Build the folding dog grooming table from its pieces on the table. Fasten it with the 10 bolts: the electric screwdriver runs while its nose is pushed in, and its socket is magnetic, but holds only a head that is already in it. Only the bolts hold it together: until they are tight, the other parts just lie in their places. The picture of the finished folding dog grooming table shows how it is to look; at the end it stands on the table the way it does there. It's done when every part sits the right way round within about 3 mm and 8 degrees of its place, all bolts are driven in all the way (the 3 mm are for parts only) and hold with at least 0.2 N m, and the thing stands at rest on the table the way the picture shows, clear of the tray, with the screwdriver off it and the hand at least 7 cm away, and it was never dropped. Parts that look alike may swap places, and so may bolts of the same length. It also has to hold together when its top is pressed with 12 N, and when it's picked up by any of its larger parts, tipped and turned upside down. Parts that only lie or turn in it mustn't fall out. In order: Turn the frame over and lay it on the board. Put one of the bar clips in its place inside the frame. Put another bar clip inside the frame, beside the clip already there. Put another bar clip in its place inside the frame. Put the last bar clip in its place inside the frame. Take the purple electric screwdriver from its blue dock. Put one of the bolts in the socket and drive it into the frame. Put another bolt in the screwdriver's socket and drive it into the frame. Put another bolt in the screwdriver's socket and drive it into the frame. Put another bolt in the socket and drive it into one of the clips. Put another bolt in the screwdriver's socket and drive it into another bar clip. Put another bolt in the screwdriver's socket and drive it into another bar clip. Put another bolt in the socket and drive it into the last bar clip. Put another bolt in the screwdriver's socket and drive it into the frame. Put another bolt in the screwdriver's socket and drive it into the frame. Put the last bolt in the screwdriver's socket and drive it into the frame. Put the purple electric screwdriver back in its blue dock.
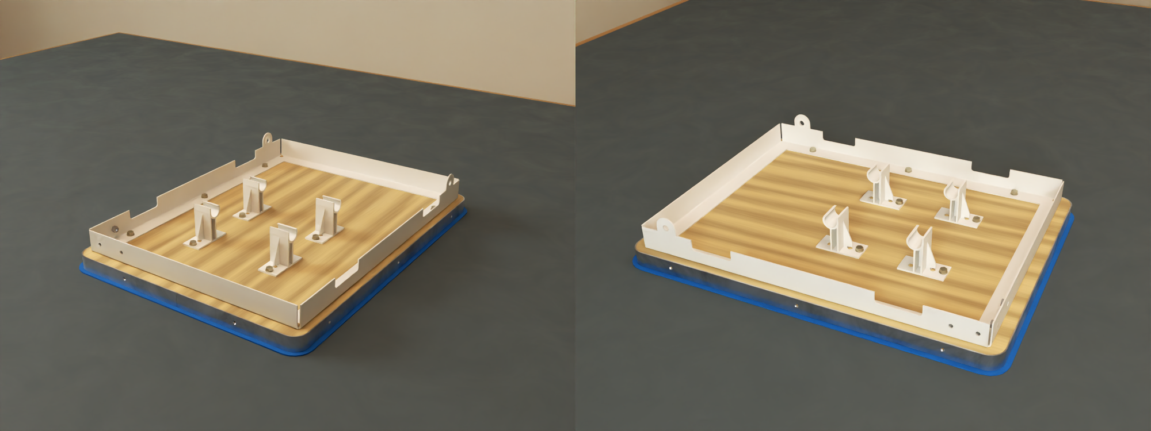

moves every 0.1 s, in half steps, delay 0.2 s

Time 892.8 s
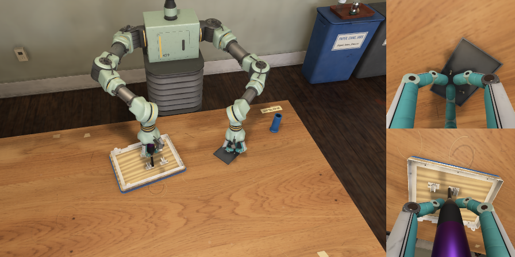C546 R454757458498600498401498489024t500478644i517508644m483509644e407684509 L554783482508599493405506469012t500514633i512493632m488493633e581712548

R500450504t502525485 L500508504
R500466504t502525485 L499508503
Rt502525485 L500510500
R499492503t502525485 L500510500
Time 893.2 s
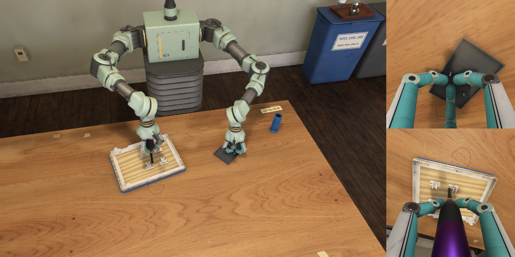C546 R454749458498600498401498489024t500478644i517509644m483509644e407679510 L554785482508599493405506469012t500514633i512493632m488493633e581713548

Rt502525485 L501512502
Rt502525485 L499512503
Rt502525485 L500512504
Rt502525485 L499510503
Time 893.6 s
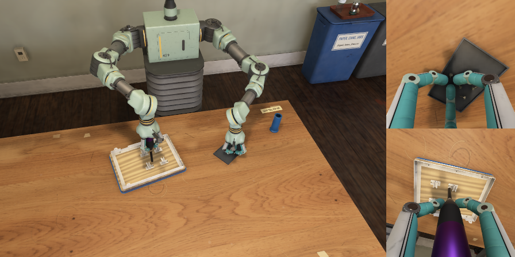C546 R454748458498600499401498489024t500478644i517509644m483509644e407678510 L554787482508599493405506469012t500514633i512493632m488493633e580714548

Rt502525485 L501506502
Rt502525485
Rt502525485
R501496502t502525485
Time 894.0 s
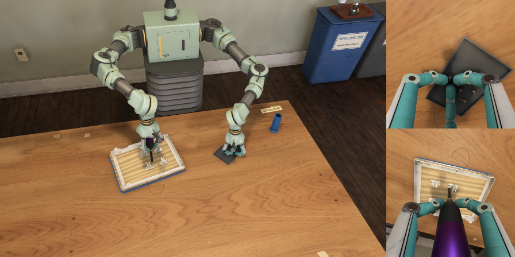C546 R454747458498600498401498489024t500478644i517509644m483509644e407678510 L554789482508599493405506469011t500514632i512493632m488493632e580715548

Rt502525485 Li499501500m501500500
Rt502525485 Lt500498499i497502498m503502498
Rt502525485 Lt500496498i494504496m506503496
Rt502525485 L500502504t500495498i494504496m506504496
Rt502525485 L500500504t500496498i495503497m505503497
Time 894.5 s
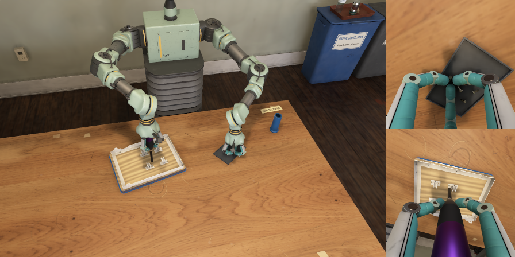C546 R454748458498600498401498489024t500478644i517509644m483509644e407678510 L554789482508599493405506469008t500513631i510494631m490494631e580715548

Rt502525485 Lt500497499
Rt502525485 Lt500499500i498501499m502501500
Rt502525485 Lt500500501i499501500m501500501
Rt502525485
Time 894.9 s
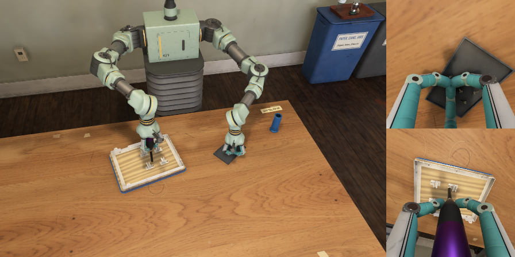C546 R454748458498600498401498489024t500478644i517509644m483509644e407678510 L554790482508599493405506469000t500509630i507496630m494497629e580716548

Rt502525485 Lt500499501
Rt502525485 Li498501499
Rt502525485 L499494503
Rt502525485 L499490503t500499500i497501499m502501499
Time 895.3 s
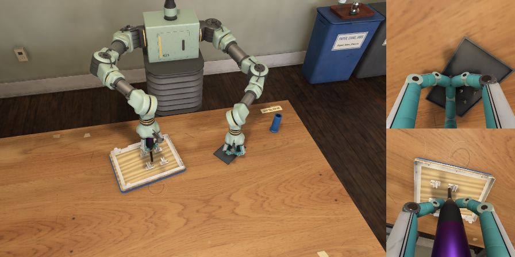C546 R454747458498600498401498489024t500478644i517509644m483509644e407678510 L554789482508599493405506469000t500509631i508496631m494496630e580715548

Rt502525485 L501472502
Rt502525485 L501456502t500498499
Rt502525485 L501446502e501480497
Rt502525485 L499452503
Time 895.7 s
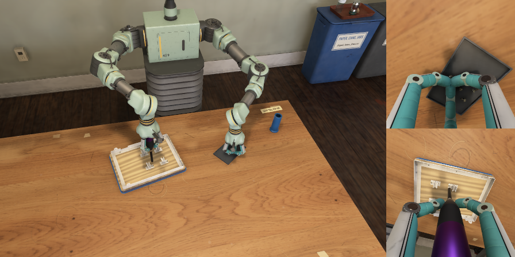C546 R455748458498600499401498489024t500478644i517509644m483509644e407678510 L554787482508599493405506469000t500509631i507496631m494496630e580715548

Rt502525485 L499468503
Rt502525485
Rt502525485m522486485 L499494503
Rt502525485
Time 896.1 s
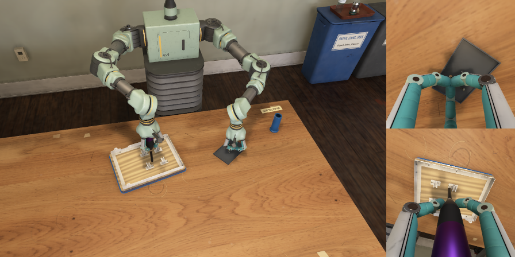C546 R455747458498600498401498489024t500478644i517509644m483509644e407678510 L554780482508599493405506469000t500508631i507496631m494496630e581711548

Rt502525485
Rt502525485
Rt502525485
Rt502525485
Rt502525485
Rt502525485
Rt502525485
Rt502525485
Rt502525485
Rt502525485
Rt502525485
Rt502525485
Rt502525485
Rt502525485
Rt502525485
Rt502525485
Rt502525485
Rt502525485
Rt502525485
Rt502525485
Rt502525485
Rt502525485
Rt502525485
Rt502525485
Rt502525485
Rt502525485m522487485
R500492504t502525485 L499494503
R500482504t502525485 L499490503
R500466504t502525485 L498480501
R500442504t502525485 L497468503
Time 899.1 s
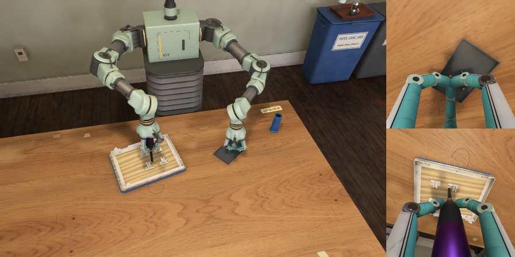C546 R455747458498600498401498489024t500478644i517509644m483509644e407678510 L554780482508599493405506469000t500508631i507496631m494496630e581711548

R503420507t502525485 L495454504499502503500
R514402516t502525485 L492442506499504507500
R529396531t502525485 L484434507497510512500
R551402552500498500500t502525485 L472430510494518522500
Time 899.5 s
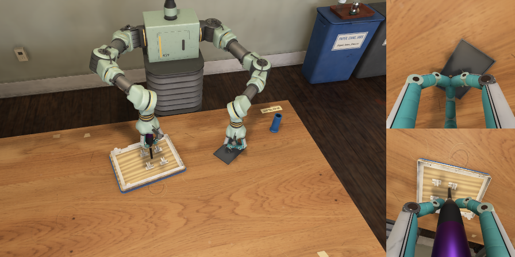C546 R455740458498600498401498489024t500478644i517509644m483509644e407674511 L553776482508599493405505470000t500508631i507496631m494496630e582708548

R570418570t502525485 L461432515490526533500
R586438580500496500500t502525485 L447446519484534544500
R592450584500496500500t502525485 L437462521478538549500
R595458587t502525485 L432476523475540552500i497502498
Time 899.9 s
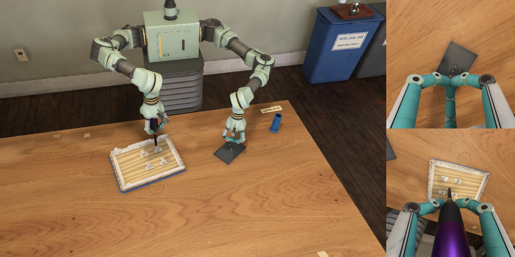C546 R462724465498600498401498488024t500478644i517509644m483509644e410663514 L549765483496599490403494478000t500508631i507496631m494496630e586704551

R597458586502496499500t502525485 L430480524471540552500
R596460584t502525485 L430480524468538551500
R594460581502496499500t502525485i469479472 L428482525463536551500
R591468578t502525485 L430484524461534550500
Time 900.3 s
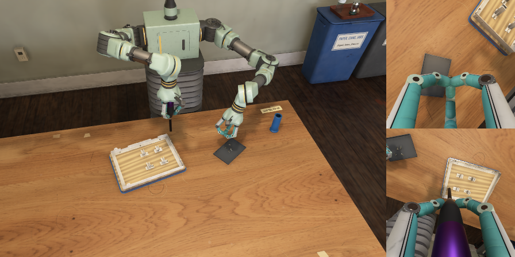C546 R478716480498600498401497486024t500478644i517509644m483509644e418657516 L537759486464591481407464504000t500508631i507496631m494496630e593711559

R580480572500496500500t502525485 L427486523458532549500
R554502553t502525485 L427486523456530550500
R526520530t502525485 L425488522454526549500
R505524511t502525485 L426490521451524548500
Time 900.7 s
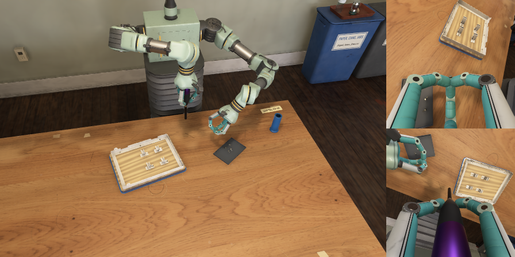C546 R495711493498600499401497484024t500478644i517509644m483509644e429653519 L524756489434570473425443534000t500508631i507496631m494496630e596724567

R497516503t502525485 L427492519450520546500
Rt502525485 L434492518453516542500
R497500503t502525485i469479473 L440492518458510538500
Rt502525485 L448492516464508531500
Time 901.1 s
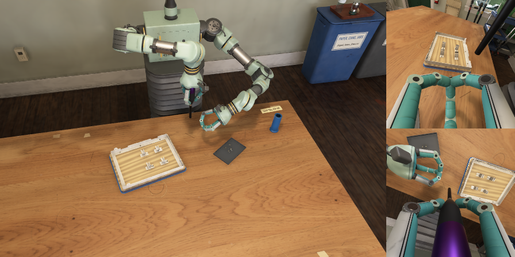C546 R498715497498600499401497483024t500478644i517509644m483509644e432655518 L511754492414540468449439561000t500508631i507496631m494496630e593739573

Rt502525485 L454492514470504526500
R499496503t502525485i469479472 L465492511478504519500
Rt502525485 L475492509484502514500
Rt502525485 L487494506
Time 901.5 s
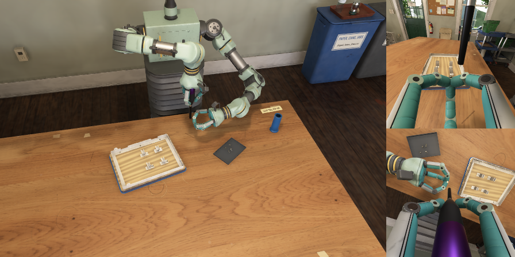C546 R498715497498600499401498483024t500478644i517509644m483509644e432655518 L501752495407514467465446577000t500508631i507496631m494496630e585753577

R497496503t502525485
Rt502525485
Rt502525485
Rt502525485
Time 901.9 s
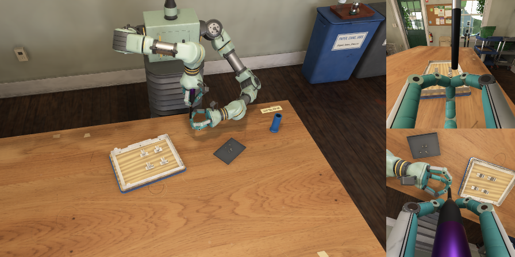C546 R498715497498600499401498483024t500478644i517509644m483509644e432655518 L498751495406506467468450581000t500508631i507496631m494496630e582757579

Rt502525485
Rt502525485
Rt502525485
Rt502525485 L496496502
Rt502525485
Rt502525485
Rt502525485
Rt502525485
Rt502525485
Rt502525485
Rt502525485
Rt502525485
Rt502525485
Rt502525485
Rt502525485
Rt502525485
Rt502525485
Rt502525485
Rt502525485
Rt502525485
Rt502525485
Rt502525485
Rt502525485
Rt502525485
Rt502525485
Rt502525485
Rt502525485
Rt502525485
Rt502525485
Rt502525485
Rt502525485
Rt502525485
Rt502525485
Rt502525485
Rt502525485
Rt502525485i469479473
Rt502525485
Rt502525485
Rt502525485i469479472
Rt502525485
Rt502525485
Rt502525485i469479473
Rt502525485
Rt502525485
Rt502525485i469479472
Rt502525485
Rt502525485
Rt502526485i469479473
Rt502526485
Rt502525485
Rt502525485
Rt502525485
Rt502525485i469478472
Rt502526485
Rt502526485
Rt502526485i469479473
Rt502525485
Rt502525485
Rt502525485
Rt502526485i469478472
Rt502526485
Rt502525485i469479473
Rt502525485
Rt502526485
Rt502526485i469478472
Rt502525485
Rt502525485i469479473
Rt502526485
Rt502526485
Rt502525485i469478472
Rt502525485
Rt502526485
Rt502526485i469479473
Rt502526485
Rt502525485
Rt502525485
Rt502526485i469478472
Rt502526485
Rt502526485
Rt502526485i469479473
Rt502526485
Rt502526485
Rt502525485
Rt502526485
Rt502526485i469478472
Rt502526485
Rt502526485i469479473
Rt502526485
Rt502526485
Rt502526485
Rt502526485m522487486
Rt502526485
Rt502526485
Rt502526485
Rt502525485i469478472
Rt502525485
Rt502526485
Rt502526485i469478473
Rt502526485
Rt502526485
Rt502526485i469478472
Rt502526485
Rt502526485
Rt502526485i469478473
Rt502526485
Rt502526485
Rt502526485i469478472
Rt502526485
Rt502526485
Rt502526485i469478473
R499498498t502526485
R501504493t502526485
R502506490t502526485i469478472
R501506493t502526485
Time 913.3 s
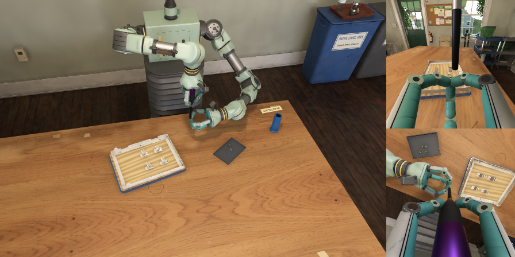C546 R498715497498600499401498483024t500478644i517509644m483509644e432655518 L498751495406507467468450581000t500508631i507496631m494496630e582757578

R499506498t502526485
R496512502t502526485i469478473
R495512504t502526485
Rt502526485
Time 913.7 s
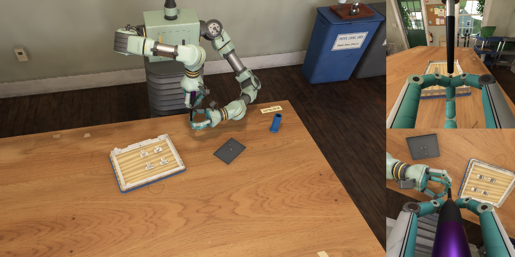C546 R499717495498600499401497483024t500478644i517509644m483509644e433657518 L498751495406507467468450581000t500508631i507496631m494496630e582757578

Rt502526485i469478472
Rt502526485
Rt502526485
Rt502526485i469478473
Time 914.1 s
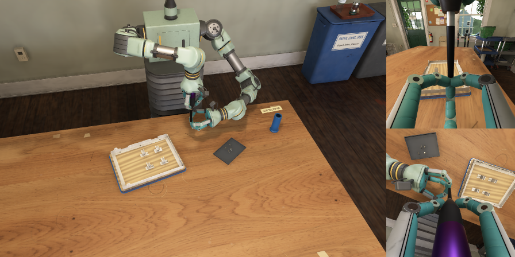C546 R499719495498600499401498483024t500478644i517509644m483509644e433658517 L498751495406507467468450581000t500508631i507496631m494496630e582757578

Rt502526485
Rt502526485
Rt502526485i469478472
Rt502526485
Rt502526485
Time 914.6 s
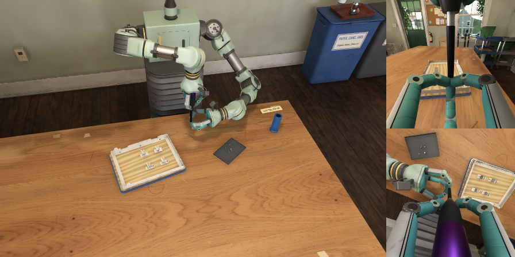C546 R499719495498600499401498483024t500478644i517509644m483509644e433658517 L498751495406507467468450581000t500508631i507496631m494496630e582757578

Rt502526485i469478473
Rt502526485
Rt502526485
Rt502526485i469478472
R497498503t502526485
Rt502526485
Rt502526485i469478473
Rt502525485
Rt502525485
Rt502526485i469478472
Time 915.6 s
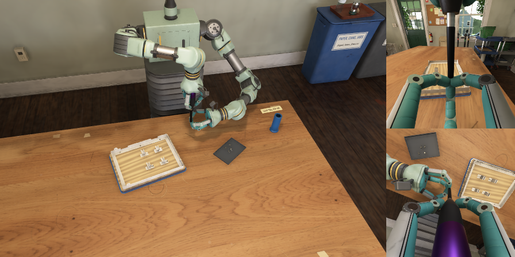C546 R499720496498600499401498483024t500478644i517509644m483509644e433658517 L498751495406507467468450581000t500508631i507496631m494496630e582757578

R497492503t502526485
R496486502t502526485
R496480502t502526485i469478473m522487485
R496476502t502526485
R495478504t502525485 Lt500498499i497502498m503502499
R494480507t502525485i469478472 Lt500497499i496502497m504502498
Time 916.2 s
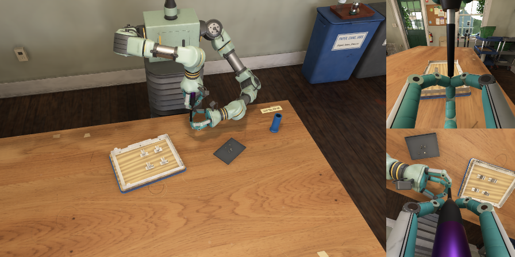C546 R499718495498600499401498483024t500478644i517509644m483509644e432657517 L498751495406507467468450581000t500508631i507496631m494496630e582757578

R496500502t502526485 Li495503497
R498504501t502526485 Lt500496498i495503496m505503497
Rt502526485 Lt500496498i494503497m506503497
Rt502525485i469478473
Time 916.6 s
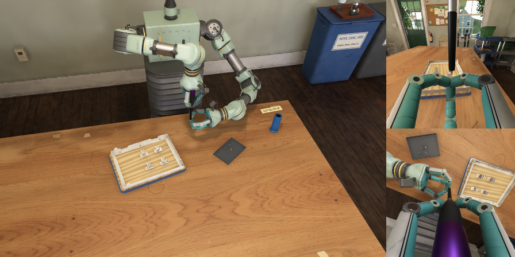C546 R499716496498600499401498483024t500478644i517509644m483509644e432656518 L498751495406507467468450581000t500508631i506496631m494497631e582757578

Rt502525485 Li494503496
Rt502526485i469478472 Lt500496497m506504496
Rt502526485
Rt502526485
Rt502525485i469478473
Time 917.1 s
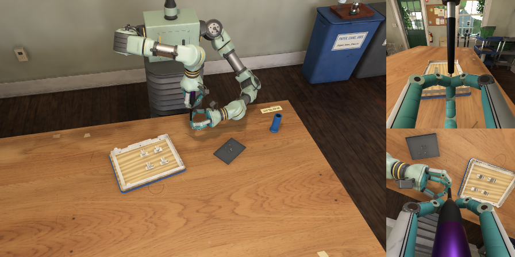C546 R499717495498600499401498483024t500478644i517509644m483509644e433657518 L498751495406507467468450581000t500507632i506497631m494497631e582757578

Rt502525485
Rt502526485i469478472
Rt502526485
Rt502526485
Rt502525485i469478473
Rt502525485
Rt502526485i469478472
Rt502526485
Rt502526485
Rt502525485i469478473
Rt502525485
Rt502526485i469478472
Rt502526485
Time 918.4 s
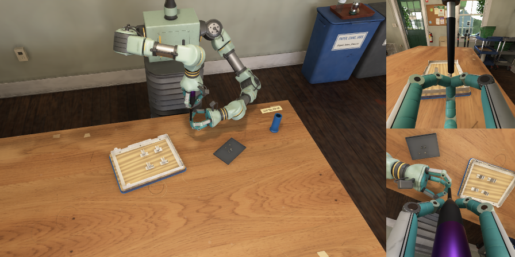C546 R499717495498600499401498483024t500478644i517509644m483509644e433657518 L498751495406507467468450581000t500507632i506497631m494497631e582757578

Rt502526485
Rt502525485i469478473
Rt502525485
Rt502526485i469478472
Rt502526485
Rt502526485
Rt502525485i469478473
Rt502525485
Rt502526485i469478472
Rt502526485
Rt502526485
Rt502525485i469478473
Rt502525485
Rt502526485i469478472
Rt502526485
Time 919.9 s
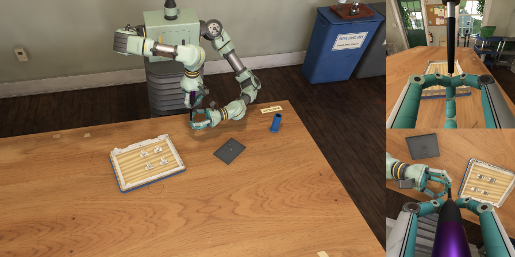C546 R499717495498600499401498483024t500478644i517509644m483509644e433657518 L498751495406507467468450581000t500507632i506497631m494497631e582757578

Rt502526485
Rt502525485i469478473
Rt502525485
Rt502526485i469478472
Rt502526485
Rt502526485
Rt502525485i469478473
Rt502525485
Rt502526485i469478472
Rt502526485
Rt502526485
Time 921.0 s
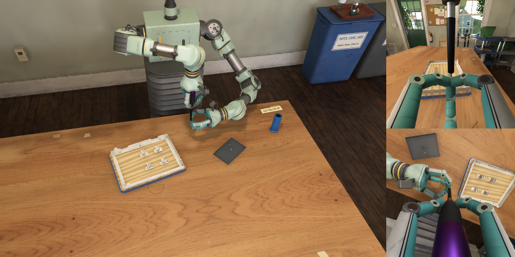C546 R499717495498600499401498483024t500478644i517509644m483509644e433657518 L498751495406507467468450581000t500507632i506497631m494497631e582757578

Rt502525485i469478473
Rt502525485
Rt502526485i469478472
Rt502526485
Rt502525485
Rt502525485i469478473
Rt502526485
Rt502526485i469478472
Rt502525485
Rt502525485
Rt502526485
R497494503t502526485 L499496503t500497498i496502497m504502497
R497488503t502525485i469478473 L505498507t500496497i494503496m506503496
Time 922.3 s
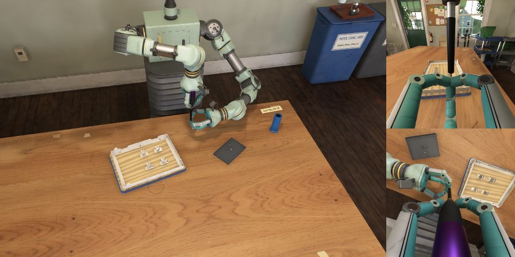C546 R499717495498600499401498483024t500478644i517509644m483509644e433657518 L498751495406507467468450581000t500507632i506497631m494497631e582757578

R492486501t502525485 L517498510
R473492494t502526485i469478472 L537500514499500498500t500499499i497501498m503501498
R449508488t502526485 L556504517500500491500t500504500i503498500m497498500
R420532478t502526485 L577512516502502469500t500506501i506496501m494496501
R403552473t502525485i469478473 L588518512504504444500t500505501
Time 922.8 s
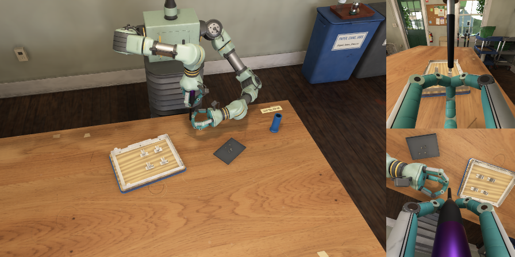C546 R498716495498600499401498483024t500478644i517509644m483509644e432656518 L501751496406507467468450581000t500507632i506497632m494497631e583757580

R390564469t502525485 L592522501507506422500
R389568470t502525485 L589526494509508411500m498499501
R389568472t502526485i469478472 L587528488511512406500
R398570477t502526485 L587530488512514403500
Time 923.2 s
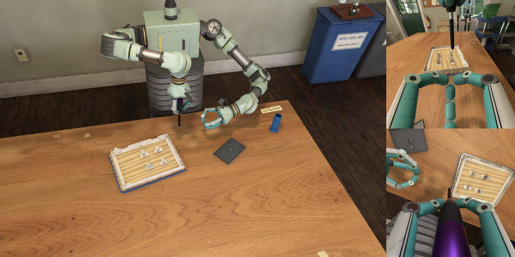C546 R483724490498600499401498483024t500478644i517509644m483509644e418660515 L516755498410532469457458580010t500513633i512494632m489493632e595744581

R418572483t502525485 L586530486515516404500
R443572490t502525485i469478473 L586530486517518405500
R470564496t502525485 L583532485520522406500
R487550501t502526485i469478472 L577538486522522410500
